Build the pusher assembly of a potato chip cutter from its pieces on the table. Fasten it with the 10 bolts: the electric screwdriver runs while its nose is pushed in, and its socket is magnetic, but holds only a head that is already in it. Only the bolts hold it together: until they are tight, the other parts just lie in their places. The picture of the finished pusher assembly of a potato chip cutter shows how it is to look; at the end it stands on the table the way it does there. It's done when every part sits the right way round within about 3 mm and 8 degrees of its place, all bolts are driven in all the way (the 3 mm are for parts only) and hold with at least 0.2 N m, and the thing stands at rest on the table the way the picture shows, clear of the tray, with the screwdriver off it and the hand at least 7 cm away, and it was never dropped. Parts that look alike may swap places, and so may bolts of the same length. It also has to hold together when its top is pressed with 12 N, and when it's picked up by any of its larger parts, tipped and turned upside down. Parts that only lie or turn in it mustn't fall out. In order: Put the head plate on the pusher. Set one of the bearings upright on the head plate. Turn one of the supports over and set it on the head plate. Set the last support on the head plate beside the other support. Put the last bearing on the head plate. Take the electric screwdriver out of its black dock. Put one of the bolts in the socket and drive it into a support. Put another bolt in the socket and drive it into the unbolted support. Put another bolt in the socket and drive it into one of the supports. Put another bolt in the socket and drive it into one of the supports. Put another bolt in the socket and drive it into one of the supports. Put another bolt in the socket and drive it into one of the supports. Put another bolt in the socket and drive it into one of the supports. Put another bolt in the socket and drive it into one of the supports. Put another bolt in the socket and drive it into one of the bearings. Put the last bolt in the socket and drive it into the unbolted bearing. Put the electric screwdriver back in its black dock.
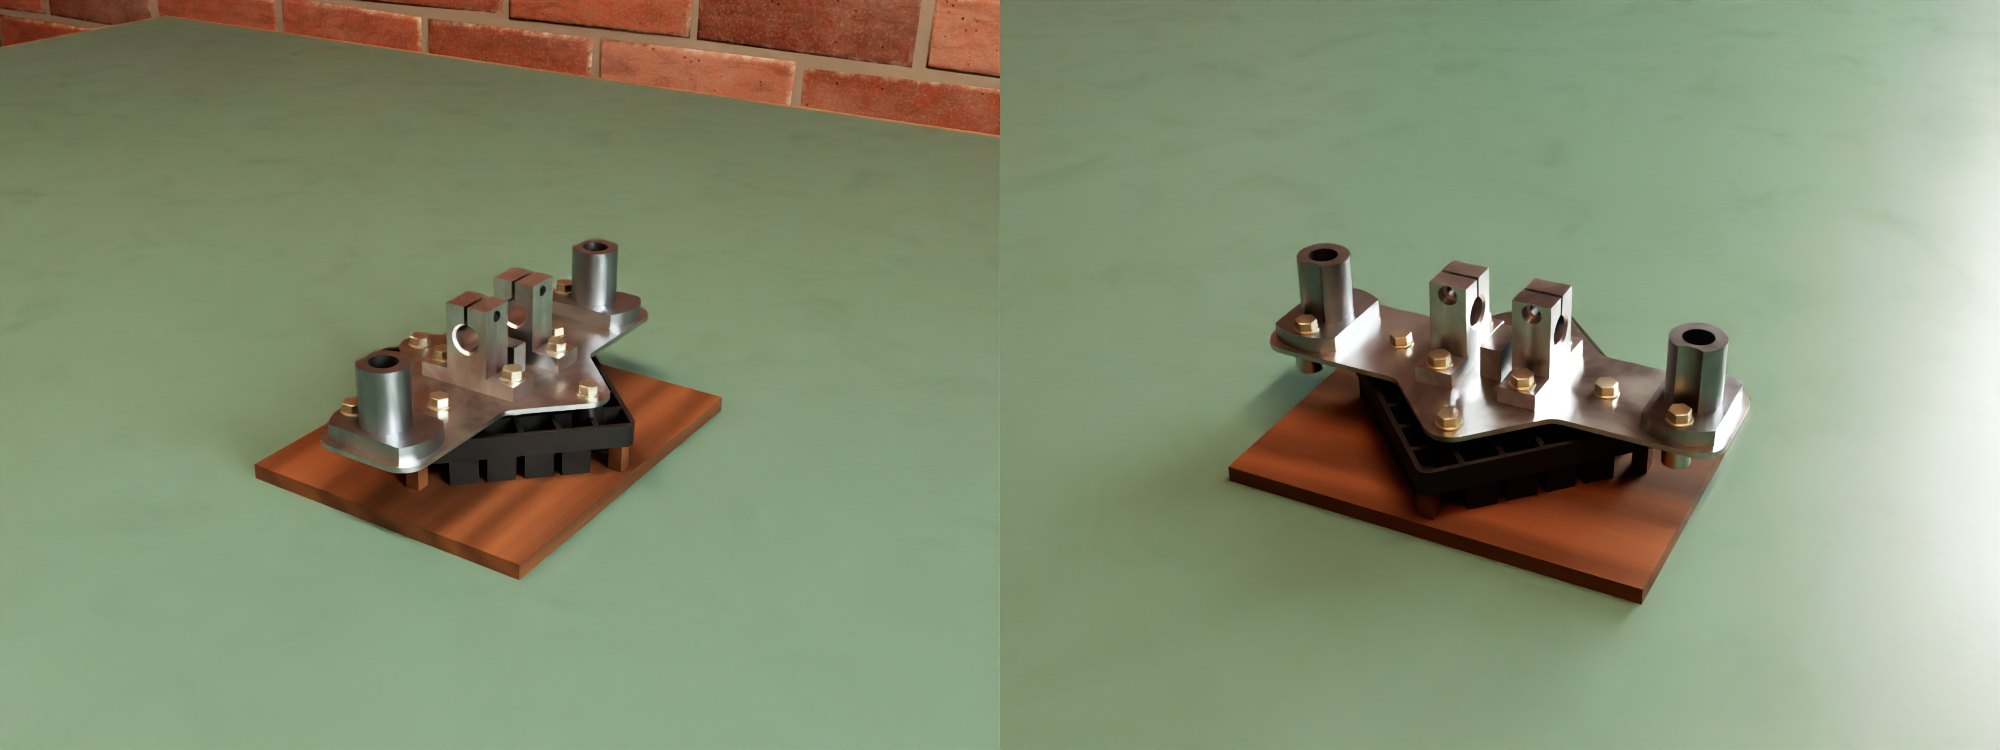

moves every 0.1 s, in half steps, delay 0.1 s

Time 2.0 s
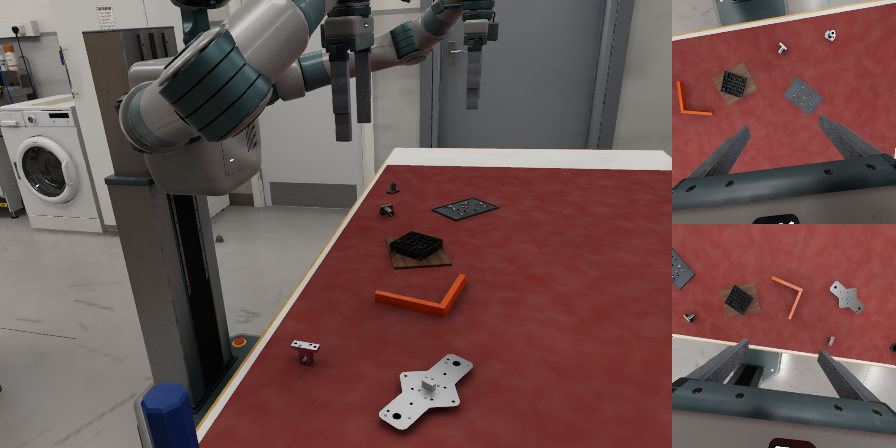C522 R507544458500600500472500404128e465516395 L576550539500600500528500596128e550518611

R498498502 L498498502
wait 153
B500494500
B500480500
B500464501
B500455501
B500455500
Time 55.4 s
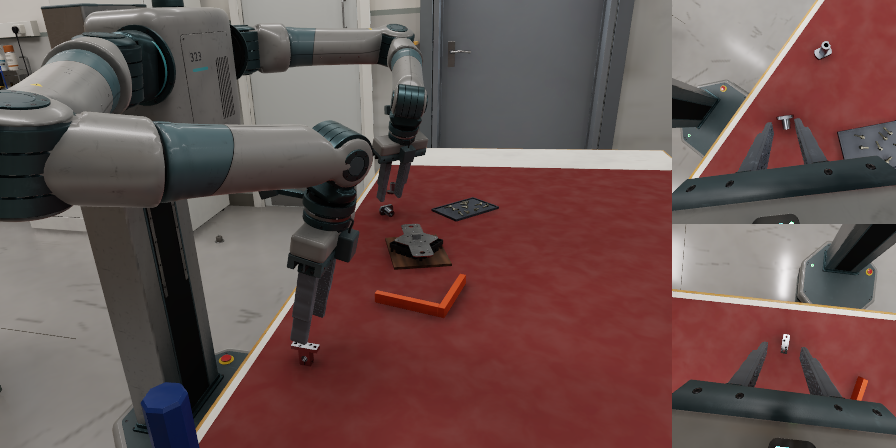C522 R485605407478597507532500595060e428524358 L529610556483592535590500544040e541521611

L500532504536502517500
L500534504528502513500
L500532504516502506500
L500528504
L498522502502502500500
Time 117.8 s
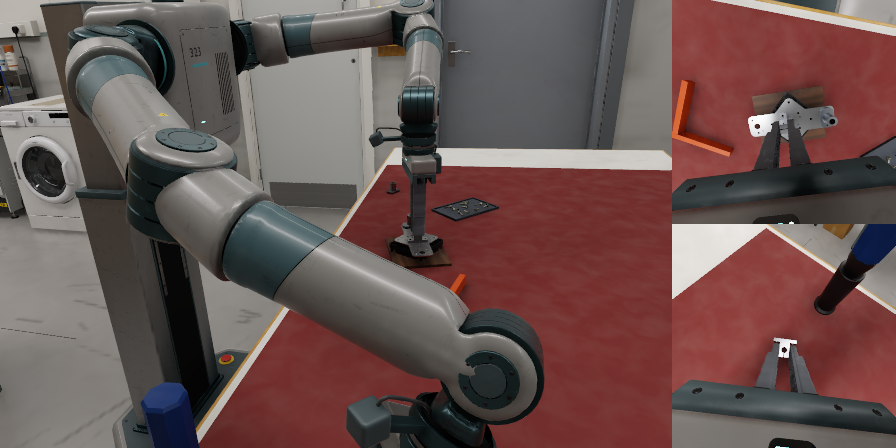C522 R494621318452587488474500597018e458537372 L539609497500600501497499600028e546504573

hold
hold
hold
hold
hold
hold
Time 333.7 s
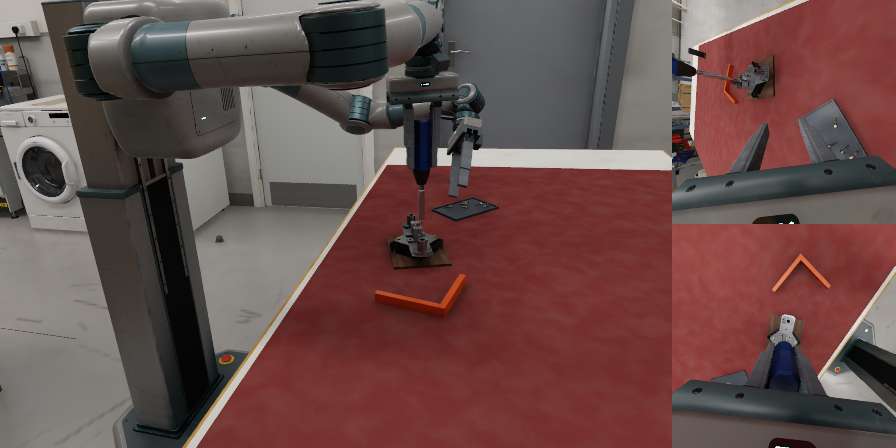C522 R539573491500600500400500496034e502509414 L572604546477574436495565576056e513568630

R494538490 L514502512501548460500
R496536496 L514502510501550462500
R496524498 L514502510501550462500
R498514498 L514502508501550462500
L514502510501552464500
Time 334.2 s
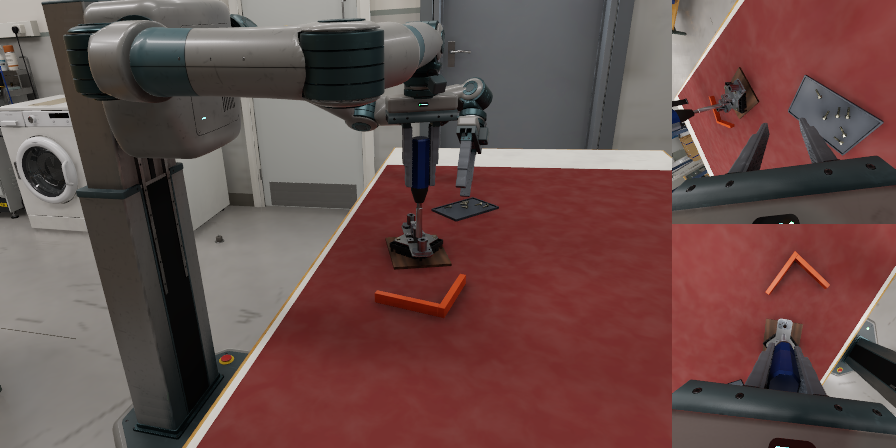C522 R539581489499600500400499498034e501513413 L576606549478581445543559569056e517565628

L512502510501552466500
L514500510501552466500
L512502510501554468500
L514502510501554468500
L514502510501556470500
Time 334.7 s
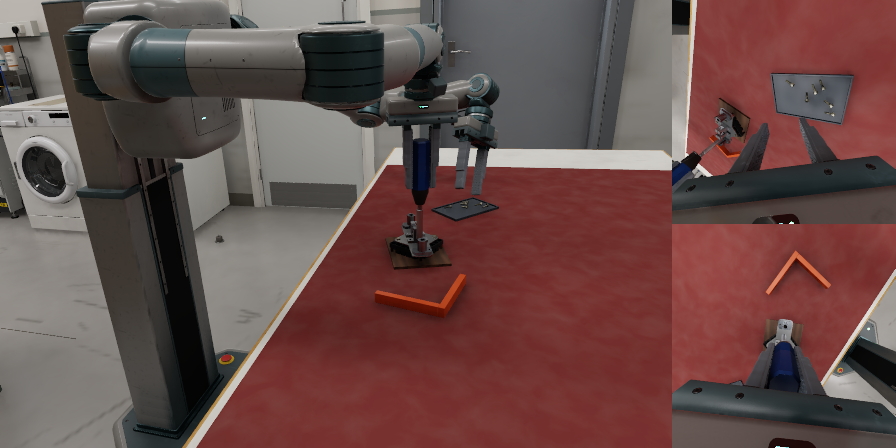C522 R539581489500600500400500497034e501514413 L579607551478586455580542542056e521562625

L514502510503556470500
L512504510503556472500
L514506510503556474500
L514508510501558476500
L514508510501558478500
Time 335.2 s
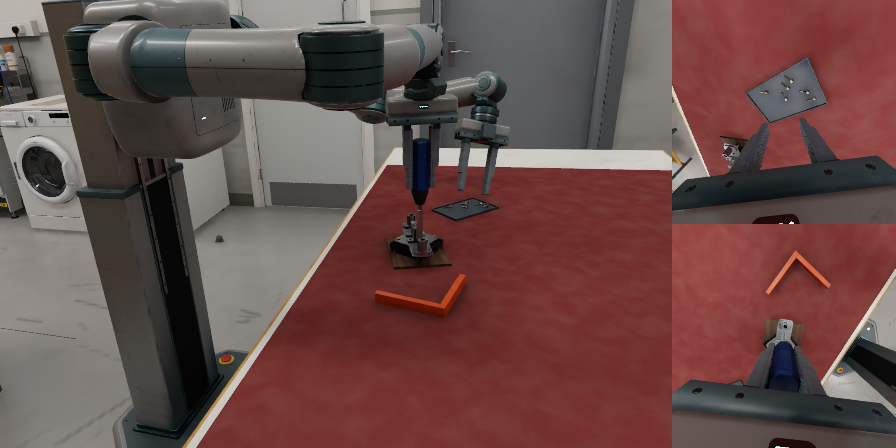C522 R539581489500600500400500497034e501514413 L583609554479592466598521497056e525558621

L514508510501558478500
L514508510503558478500
L514506510503560480500
L512508510504560482500
L514508510502560484500
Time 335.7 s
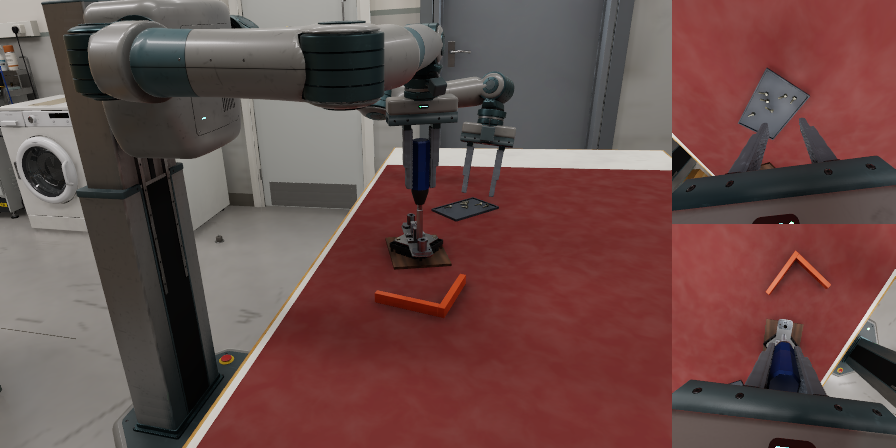C522 R539581489500600500400500497034e501513413 L587611556480595476590508457056e528555617

L514508510502560484500
L514508510504560486500
L512506508504556488500
L510504508504548490500
L506502506502534492500
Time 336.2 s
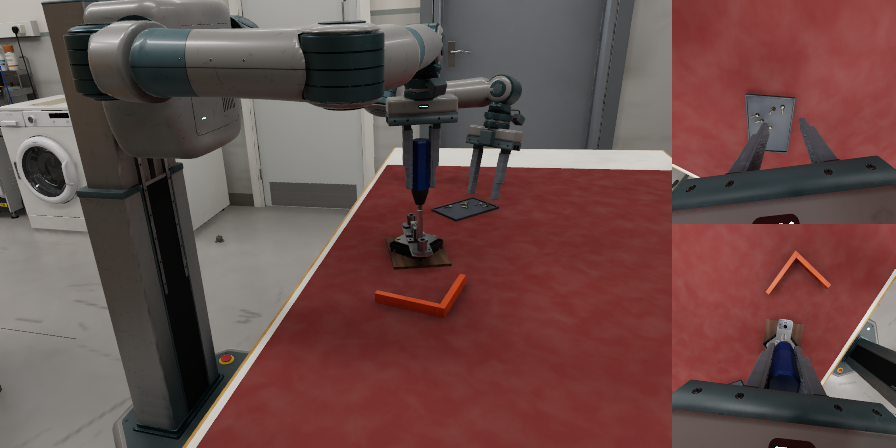C522 R539581489500600500400500497034e501513413 L590613558481597487562501422056e531553614

L502500504502520496500
L500498502500510498500
hold
hold
hold
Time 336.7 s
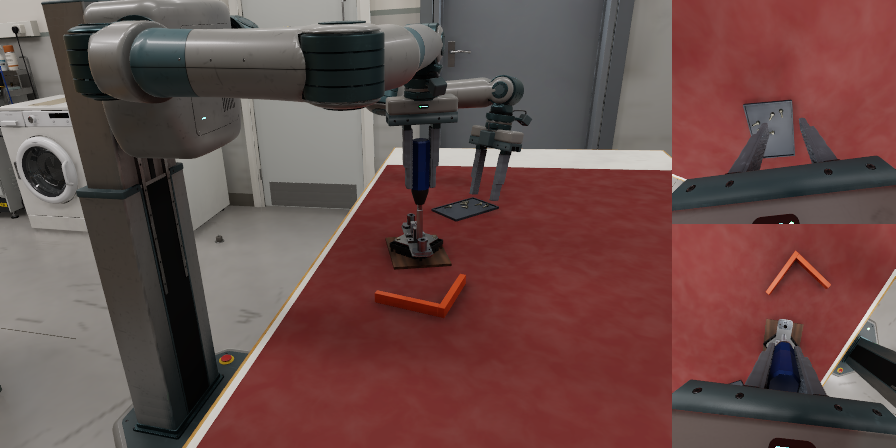C522 R539581489499600500400500497034e501513413 L591613559482598489554500416056e532552613

hold
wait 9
R496498500
R498498502500500498500
R498500502
R498500500
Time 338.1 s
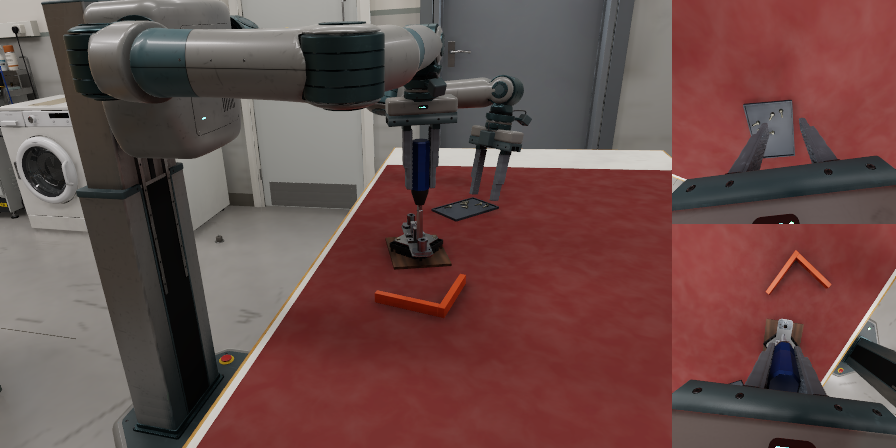C522 R539582490500600500400500497034e501514413 L591614559482598489555500416056e531552613

R496500498
R496500496
R498500496
R500500498
R500500500
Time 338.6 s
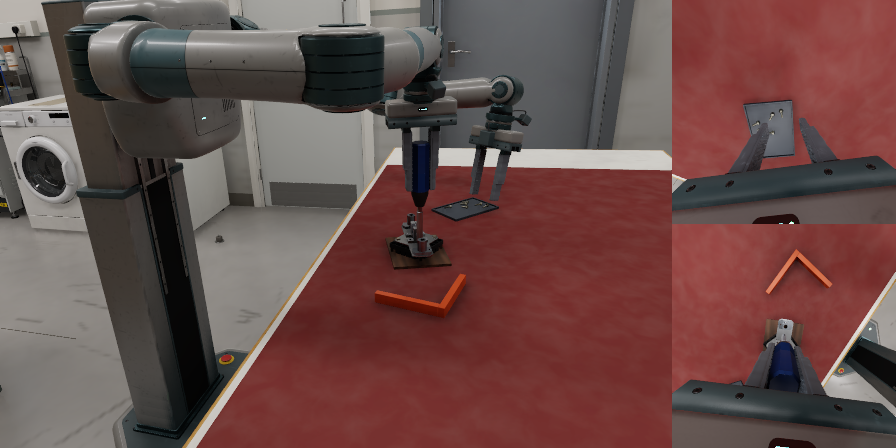C522 R539583490500600501400500497034e501514413 L591613559482598489555500416056e531552613

R500500502
R498500502
R496498502
R494500502
R492500500
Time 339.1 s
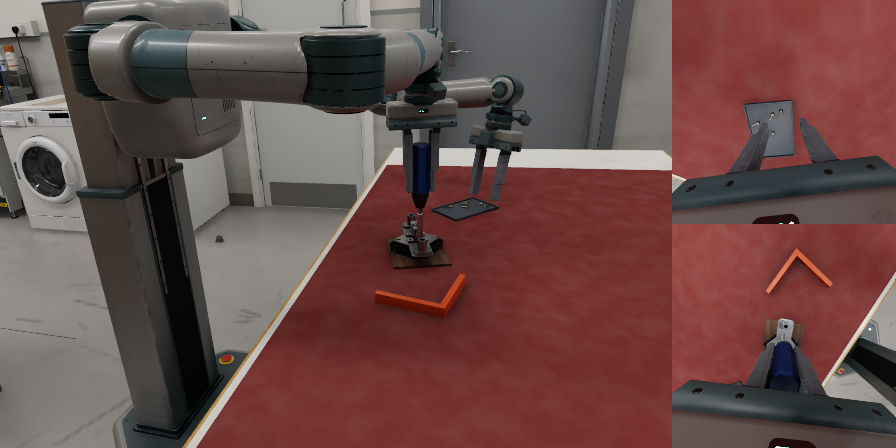C522 R539584490500600500400500497034e501515414 L591614558482598489555500416056e531552613

R494500496
R494500494
R498500492
R500500494
R502500496
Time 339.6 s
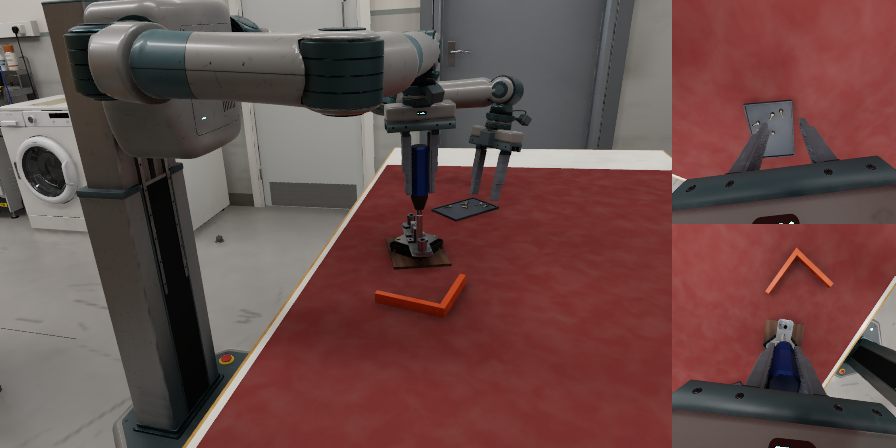C522 R539584489501600501400501497034e501516413 L591613559482598489555500416056e531552613

R504500500
R502498502
R498498502
hold
R496498498500500498500
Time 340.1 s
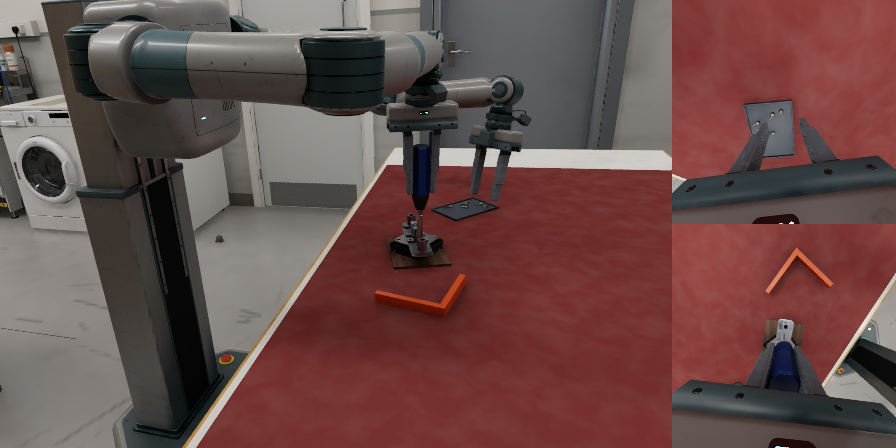C522 R539584490500600500400500497034e501515414 L591614559482598489555500416056e532552613

hold
hold
hold
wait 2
Re500532504
hold
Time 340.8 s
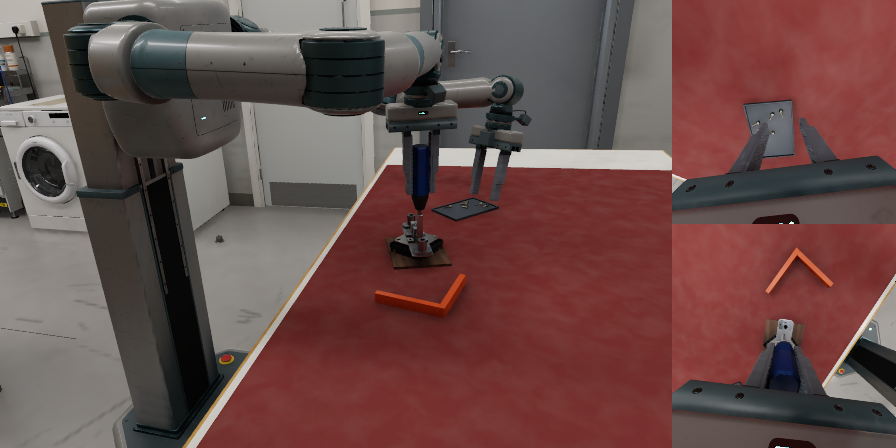C522 R539584490500600500400500497034e501517414 L591613559482598489555500416056e531552613

hold
hold
hold
hold
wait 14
L498500498500500500460
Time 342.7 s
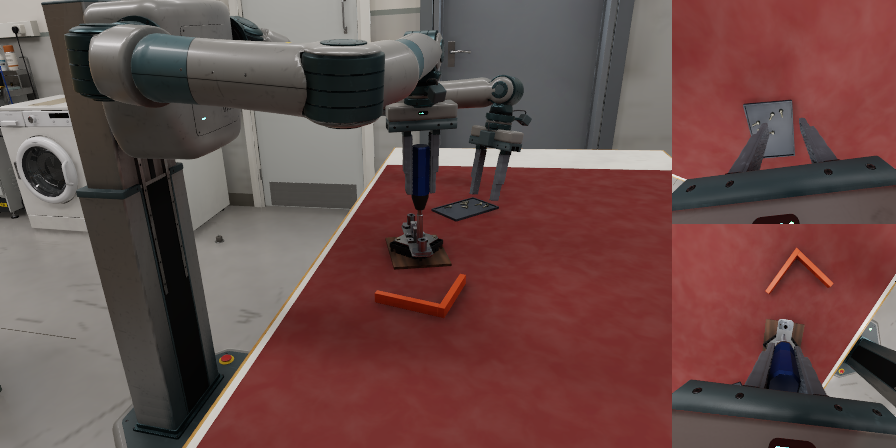C522 R539584490500600500400500497034e501519414 L591613559482598489555500416056e532552613

R496500500 L498502500500500500460
L498508500500498500460
R496502500 L498516500500498498487
R496506498 L498522500500496498500
R498508498 L498524500
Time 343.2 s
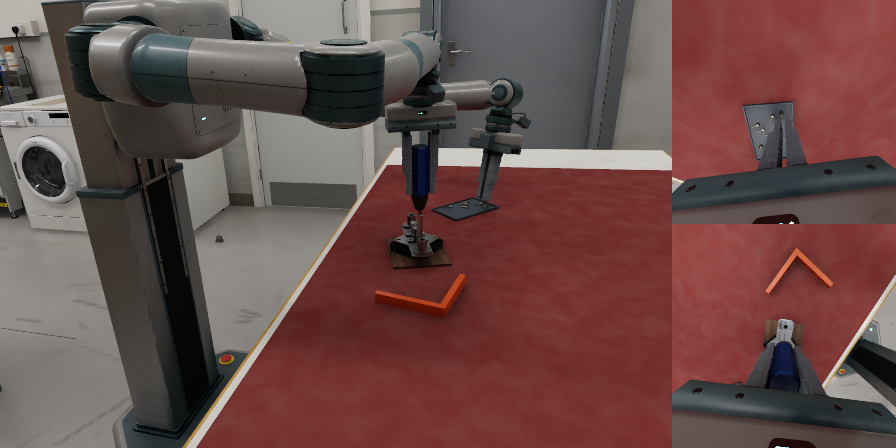C522 R539584490500600500400500497034e501519414 L591617559483598488556500417007e531554613

R498508498 L498522500
R498508498 L498516500
R498510498 L498510500
R496510498 L498506498
L498504498
